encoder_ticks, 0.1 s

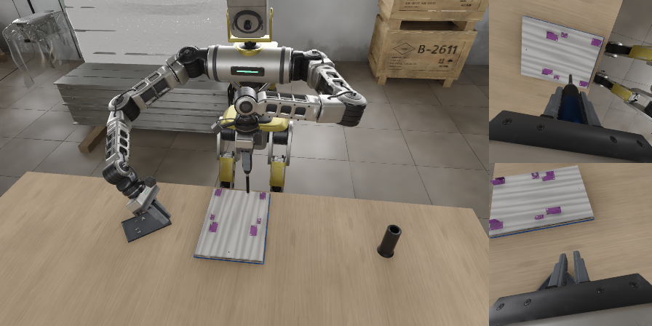R joints 61 46 -72 71 -72 65 -82, 531 -207 827, 8 60 -80, 99 3 12, 13. L joints 89 23 -80 102 -90 99 -9, 408 43 983, 1 0 -100, -100 -4 -1, 31. Torso joints 394. Base. Camera 1140 176 1590, -76 -15 -63, -17 99 -3
2744,2571,1231,2850,1229,2782,1112,13,3058,2306,1134,3207,1025,3175,1948,31,394,0,0,2048

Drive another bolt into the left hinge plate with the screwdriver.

2844,2560,1140,2831,1056,2878,1144,13,3046,2385,1129,3348,1041,3167,2011,0,393,0,0,2048
